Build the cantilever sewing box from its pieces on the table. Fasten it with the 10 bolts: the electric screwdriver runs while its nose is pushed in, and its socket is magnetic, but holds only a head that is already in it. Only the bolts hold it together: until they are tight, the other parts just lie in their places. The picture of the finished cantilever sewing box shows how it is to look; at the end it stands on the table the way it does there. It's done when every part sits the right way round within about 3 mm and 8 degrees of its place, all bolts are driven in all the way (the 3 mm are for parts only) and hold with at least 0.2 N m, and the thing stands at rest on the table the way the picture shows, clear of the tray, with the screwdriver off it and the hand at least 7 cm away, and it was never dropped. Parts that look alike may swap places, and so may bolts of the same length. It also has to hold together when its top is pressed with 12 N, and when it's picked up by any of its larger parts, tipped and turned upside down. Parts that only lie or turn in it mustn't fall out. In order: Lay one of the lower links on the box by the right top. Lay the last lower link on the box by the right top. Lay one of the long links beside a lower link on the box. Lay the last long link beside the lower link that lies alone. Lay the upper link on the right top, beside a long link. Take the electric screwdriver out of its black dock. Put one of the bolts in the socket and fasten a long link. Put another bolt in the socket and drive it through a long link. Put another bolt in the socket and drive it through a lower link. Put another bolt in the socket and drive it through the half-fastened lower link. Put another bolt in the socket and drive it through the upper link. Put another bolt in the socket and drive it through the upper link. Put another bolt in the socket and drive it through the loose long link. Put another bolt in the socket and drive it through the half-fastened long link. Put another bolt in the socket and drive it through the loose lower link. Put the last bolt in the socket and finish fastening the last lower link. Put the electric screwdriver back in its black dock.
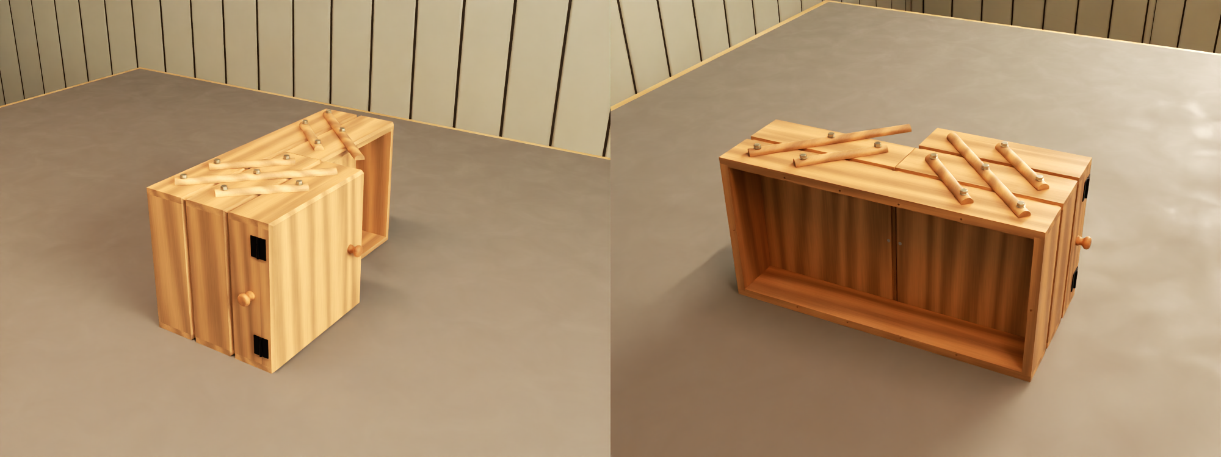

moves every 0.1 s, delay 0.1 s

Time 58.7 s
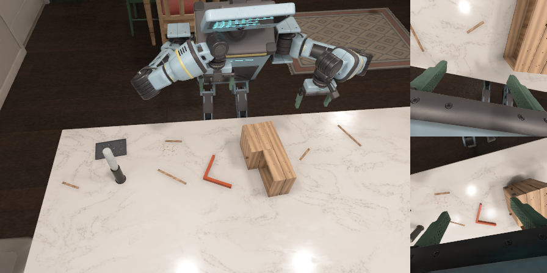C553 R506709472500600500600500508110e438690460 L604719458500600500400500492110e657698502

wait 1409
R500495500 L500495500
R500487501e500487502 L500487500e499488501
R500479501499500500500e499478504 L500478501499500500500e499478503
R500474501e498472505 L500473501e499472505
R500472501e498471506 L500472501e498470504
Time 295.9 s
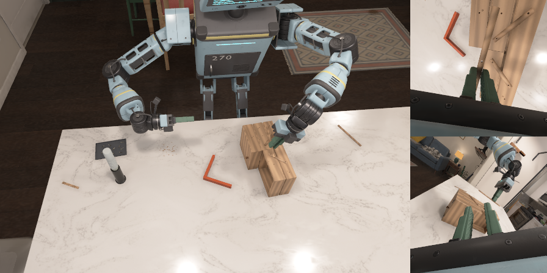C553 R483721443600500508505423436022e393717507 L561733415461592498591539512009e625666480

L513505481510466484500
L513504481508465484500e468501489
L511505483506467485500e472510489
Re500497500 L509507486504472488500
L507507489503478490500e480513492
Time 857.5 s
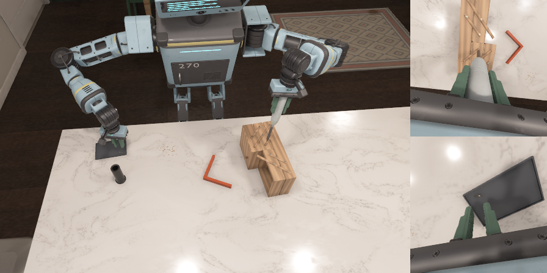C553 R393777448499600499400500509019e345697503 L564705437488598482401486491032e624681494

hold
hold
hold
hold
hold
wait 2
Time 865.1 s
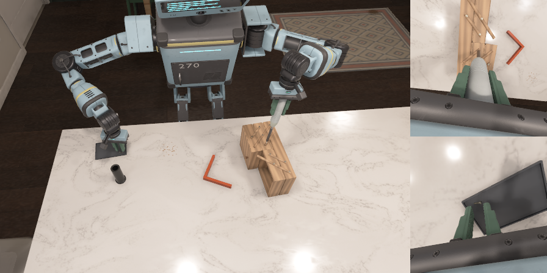C553 R392783446499600499400499507019e346700501 L564708437488598482401486491032e624682495

R500506500 L500502500
R500504500 L499501500
L499501501
R500501500500500500492
L499500499502500499500
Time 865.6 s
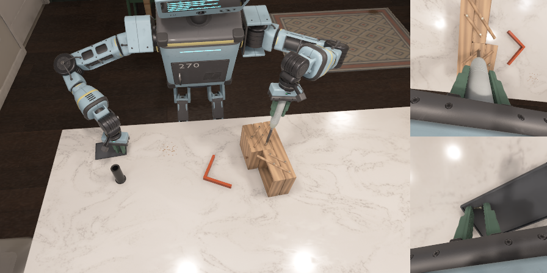C553 R392786446500600499400500506019e346702500 L564710437488598482401486491032e624683495

L497499495505500497500
L495499493506500496500
L494499492506500496500e488494482
L494498492506500496500
L495498492506500496500e488490483
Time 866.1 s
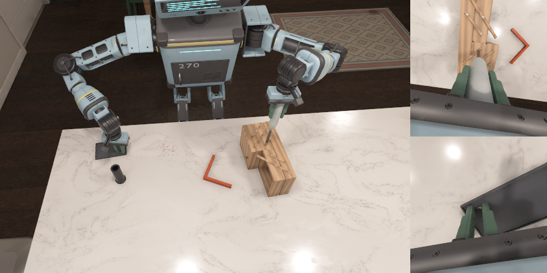C553 R392786446500600500400500506015e346702500 L562710435492599490401491490032e620681489

R500501501 L495500493505500496500
L495498494504500496500e489491487
L496498495503500497500
L498500497502500499500e496491496
L500502499
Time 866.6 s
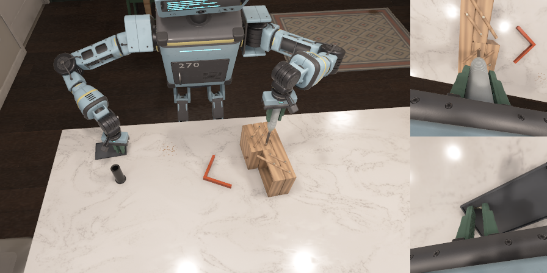C553 R392786446499600499400500506015e347701500 L559709431499600499401499490032e614677481

Le500493502
L500498500
hold
hold
hold
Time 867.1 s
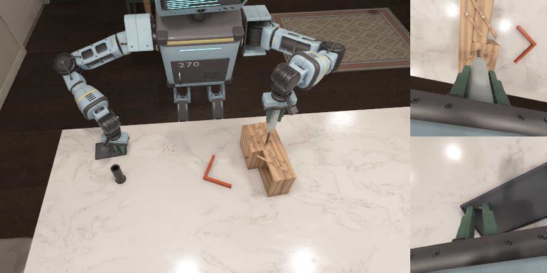C553 R392786446499600500400500506015e347701500 L559710431499600500401499490032e614675482

hold
hold
hold
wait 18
L500502500
L500504500
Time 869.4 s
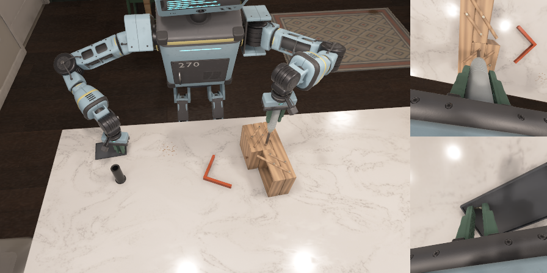C553 R392786446500600499400500506015e347701500 L559710431499600499401499490032e614675482

L500505500
L500506499
L500504499
hold
L500504500
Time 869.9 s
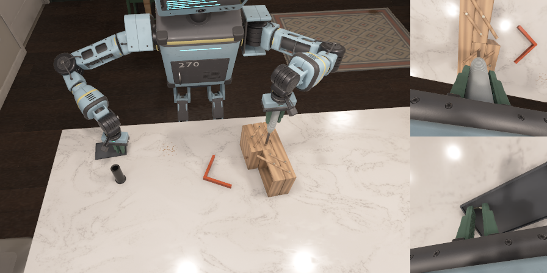C553 R392786446500600499400500506015e347701500 L559711431499600500401499490032e614675481

hold
hold
hold
hold
L500504499
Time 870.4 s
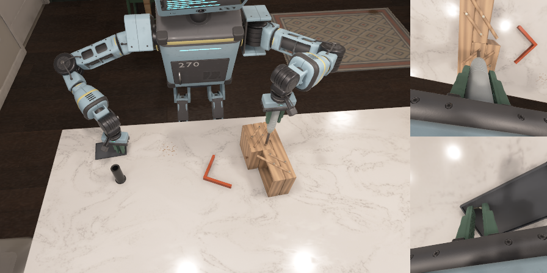C553 R392786446500600499400500506015e347701500 L559711431499600500401499490032e615675482

hold
hold
L500504500
hold
hold
